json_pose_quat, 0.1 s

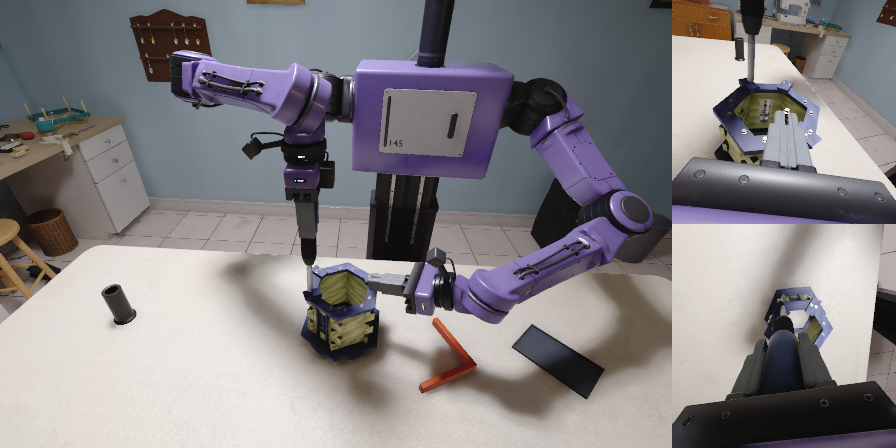R 433 -208 306, 0 2 -100, -100 -7 0, 34. L 407 -82 160, -28 -93 -26, -96 29 0, 2. Base. Camera 889 -95 620, -82 -12 -56, -15 99 1
{"right": {"position": [0.433, -0.208, 0.306], "rotation": [0.006, -0.732, 0.682, 0.006], "gripper": 0.034}, "left": {"position": [0.407, -0.082, 0.160], "rotation": [0.489, 0.472, -0.637, 0.364], "gripper": 0.002}, "base": [0.000, 0.000, 0.000]}

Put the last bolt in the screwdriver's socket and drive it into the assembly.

{"right": {"position": [0.434, -0.208, 0.303], "rotation": [0.008, -0.732, 0.681, 0.009], "gripper": 0.025}, "left": {"position": [0.407, -0.084, 0.149], "rotation": [0.486, 0.475, -0.636, 0.365], "gripper": 0.003}}
